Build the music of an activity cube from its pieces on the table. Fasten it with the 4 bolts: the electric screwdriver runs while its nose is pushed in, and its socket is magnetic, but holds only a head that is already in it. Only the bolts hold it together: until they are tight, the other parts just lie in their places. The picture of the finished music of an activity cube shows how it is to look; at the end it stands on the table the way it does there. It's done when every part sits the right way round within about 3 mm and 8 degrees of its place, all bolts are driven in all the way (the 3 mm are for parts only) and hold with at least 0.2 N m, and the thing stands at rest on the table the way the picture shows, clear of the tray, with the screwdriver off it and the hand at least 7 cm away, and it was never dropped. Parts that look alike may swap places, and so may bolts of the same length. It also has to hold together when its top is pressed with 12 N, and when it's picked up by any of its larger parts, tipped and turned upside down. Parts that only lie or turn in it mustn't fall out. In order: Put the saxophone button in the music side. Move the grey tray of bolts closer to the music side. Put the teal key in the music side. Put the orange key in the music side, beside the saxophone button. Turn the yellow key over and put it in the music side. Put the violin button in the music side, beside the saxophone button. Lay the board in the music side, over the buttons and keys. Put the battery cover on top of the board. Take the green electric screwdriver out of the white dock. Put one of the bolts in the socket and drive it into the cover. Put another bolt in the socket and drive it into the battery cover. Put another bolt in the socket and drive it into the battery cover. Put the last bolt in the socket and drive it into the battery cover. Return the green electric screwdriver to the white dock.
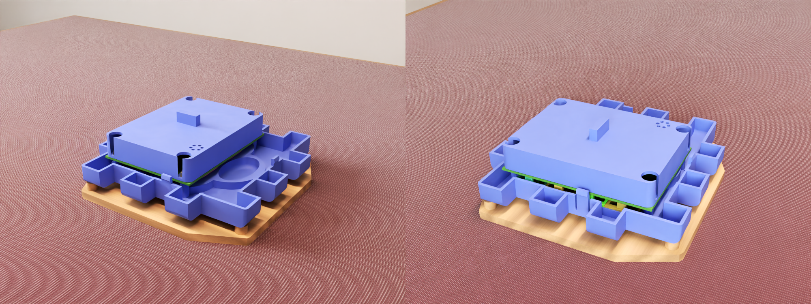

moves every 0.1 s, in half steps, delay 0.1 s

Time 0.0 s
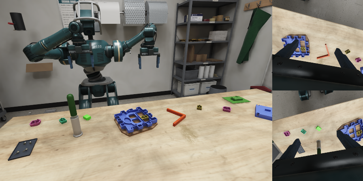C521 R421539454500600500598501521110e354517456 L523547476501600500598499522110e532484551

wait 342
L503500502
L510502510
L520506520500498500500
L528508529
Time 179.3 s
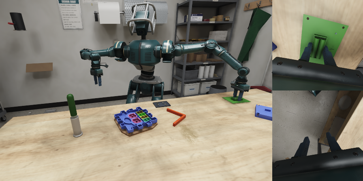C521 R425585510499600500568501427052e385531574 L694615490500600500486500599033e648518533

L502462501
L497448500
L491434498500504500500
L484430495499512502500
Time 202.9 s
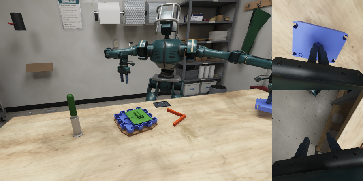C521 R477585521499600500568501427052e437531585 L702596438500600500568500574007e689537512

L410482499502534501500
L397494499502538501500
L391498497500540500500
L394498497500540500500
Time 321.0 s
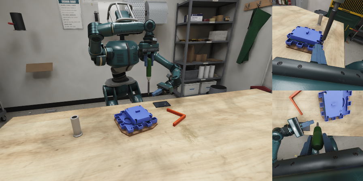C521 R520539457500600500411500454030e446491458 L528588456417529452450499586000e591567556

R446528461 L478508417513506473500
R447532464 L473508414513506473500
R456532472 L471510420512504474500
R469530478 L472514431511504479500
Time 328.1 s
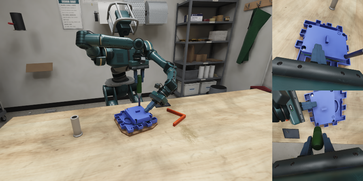C521 R506562447500600499411500454030e432501451 L514600424429560464455500589000e569558517

hold
hold
R500512500
hold
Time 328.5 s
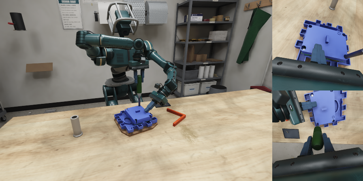C521 R506562447500600500411500454030e432501451 L514600424429560464455500589000e569558517

hold
hold
R501512498
hold
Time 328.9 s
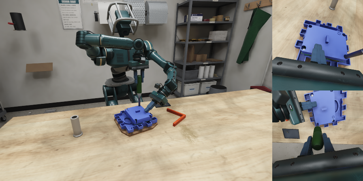C521 R506562447500600499411500454030e431501451 L514600424429560464455500589000e569558517

R501512498
hold
hold
hold
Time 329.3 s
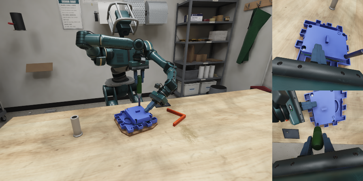C521 R506563447500600499411500454030e432501451 L514600424429560464455500589000e569558517

R501512498
hold
R500512500
hold
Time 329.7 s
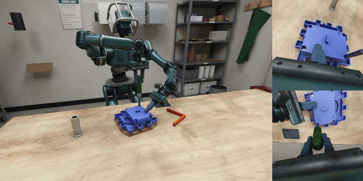C521 R506563447500600500411500454030e432501451 L514600424429560464455500589000e569558517

L503520502
R501512498
hold
hold
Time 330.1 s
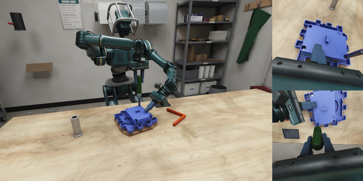C521 R506563447500600499411500454030e431501451 L514600424429560464455501589000e569558517

L502518501
R501512498
hold
hold
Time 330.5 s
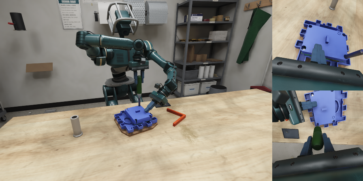C521 R506563447500600499412500453030e432501451 L514600424429560464455500589000e568558517

R500512500 L502520504
hold
L503518502
R500514497
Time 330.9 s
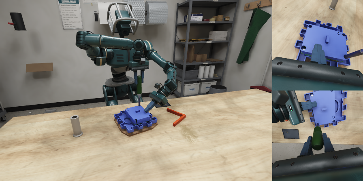C521 R506563447500600499411500454030e432501451 L514600424429560464455501589000e569558517

hold
R501512498
L502520501
hold
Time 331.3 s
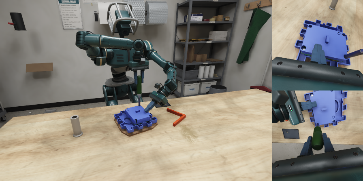C521 R506563447500600500411500454030e431501451 L514600424429560464455500589000e569558517

hold
L503518502
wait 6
R498510499
R498506499
R498502499
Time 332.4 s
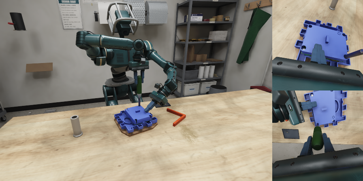C521 R506563447500600499411500454030e431501451 L514600424429560464455500589000e569558517

R498502499
hold
R501510498
R501514498
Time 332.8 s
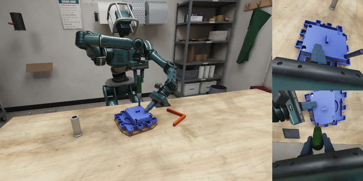C521 R506562447500600500411500454030e431501451 L514600424428560464455500589000e569558517

R501518498
hold
R501514498
R501512498
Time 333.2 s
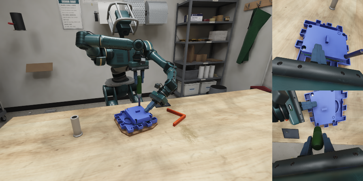C521 R506563447500600500411500454030e431501451 L514600424429560464455500589000e569558517

R501510498
R500504500
R500496500
R498486499
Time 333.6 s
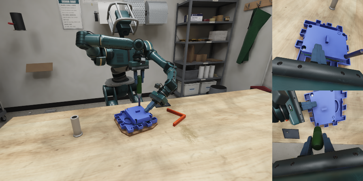C521 R506562447500600499411500454030e431501451 L514600424429560464455500589000e569558517

R500476497
R501460498
R503456500
R503464500
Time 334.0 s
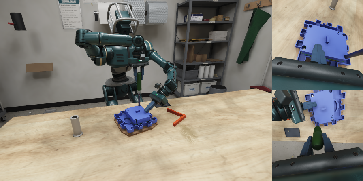C521 R506557447500600500411500454030e431499451 L514600424429560464455500589000e569558517

R501476498
R501488498
hold
hold
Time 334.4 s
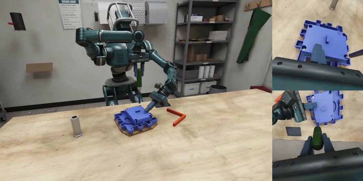C521 R506552447500600500411500454030e431497452 L514600424429560464455500589000e569558517

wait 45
L502514504
L504508505
R501498498 L507500508
R502494497 L510488510502502494515
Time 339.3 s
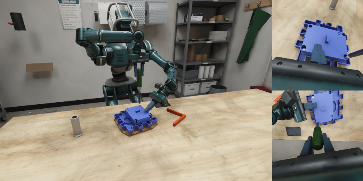C521 R506553447500600500411500454030e431497452 L514600424429560464455500589000e569558517

R505482496 L517478521499506489500
R511472496 L526474532499512482500
R516462495 L538480549498518473500
R519458495 L547486561497526465500
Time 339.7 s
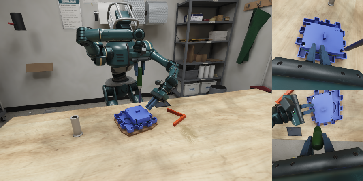C521 R507549446500600500411500454030e433496453 L518596428432566467459504591015e574554519

R520458493 L556496575496532456500
R518462493 L561502585496536449500e552448535
R514472495 L566506591497540448500
R508482496 L569504594502544448500
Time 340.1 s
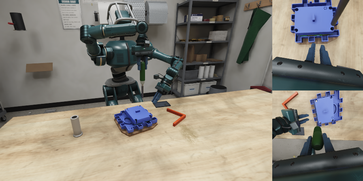C521 R511542445500600500411500454030e437493455 L528595441446581476479515597015e585545526

L570504596503546450500
L566506591507546452500
L559516583510542457500
L552524573509538462500e514476521
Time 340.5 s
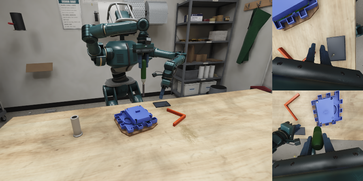C521 R512539444500600500411500454030e439493456 L544596463477597490520514597015e593537534

L542536560509530469500
L532542544507524478500
L516550528505514486500
L509544514503506492500
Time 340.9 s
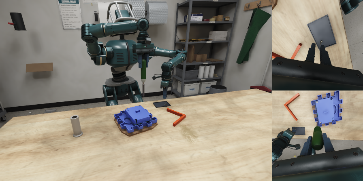C521 R512539444500600500411500454030e439492455 L553602475499600499543502590015e595535538

L502532507
L500522503
hold
hold
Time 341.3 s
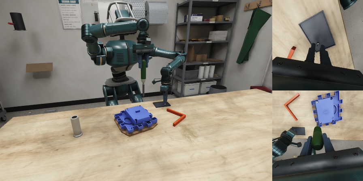C521 R512539444500600500411500454030e439492455 L554610477502600500546499589015e595538538

L500500500
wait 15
L500504500500502500500
L502510501499502502500
L500518503500502503500
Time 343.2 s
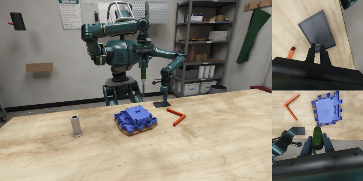C521 R512539444500600500411500454030e439492455 L554611477502600500546499589015e595538538

L502520504
L500520503500500503500
L502518501
L500514500
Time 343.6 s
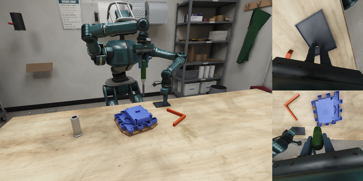C521 R512539444500600500411500454030e439492455 L554615478500600500547500588015e595540539

L498508499
hold
hold
L500500500500500500485
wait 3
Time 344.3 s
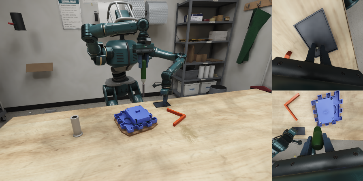C521 R512539444500600500411500454030e439492455 L554616478500600500547500588015e594542539

hold
hold
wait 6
L500496500
L499494502
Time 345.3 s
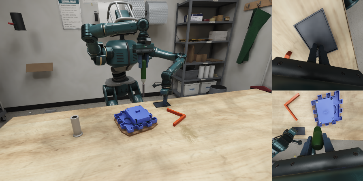C521 R512539444500600500411500454030e439492455 L554616478500600500547500588008e594542539

L498488503
L496482505
L495486506
L493496512
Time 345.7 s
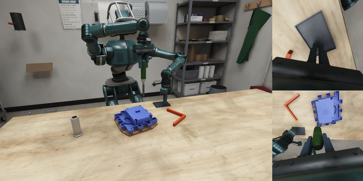C521 R512539444500600500411500454030e439492455 L554613478500600500547500588008e595541539

L494508511
L497516508e500500497
L498516503
L500510500500500500514
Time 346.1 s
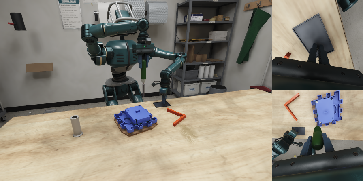C521 R512539444500600500411500454030e439492455 L553615480500600500547500588008e595541539

L500504500500500500507
L500502500
hold
hold
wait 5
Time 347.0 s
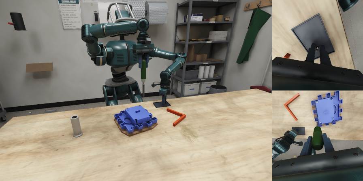C521 R512539444500600500411500454030e439493455 L553616480500600500547500588015e595541539

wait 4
L500498500
L503494500
L504488498
L504484498500500500495
L505482496
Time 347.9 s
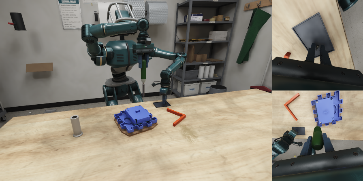C521 R512539444500600500411500454030e439493455 L553615480500600500547500588014e595540539

L508482496
L509482495
L509484495
L508486496
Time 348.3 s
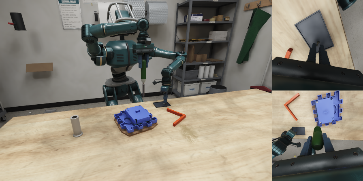C521 R512539444500600500411500454030e439493455 L555611479500600500547500588010e596539540

L505492496
L504496498
L501498498
hold
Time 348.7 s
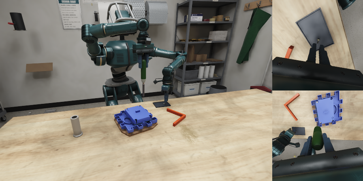C521 R512539444500600500411500454030e439493455 L556610478500600500547500588010e596538540

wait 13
L500502500
L500504500
L500510500500502500500
L499518502500504500500
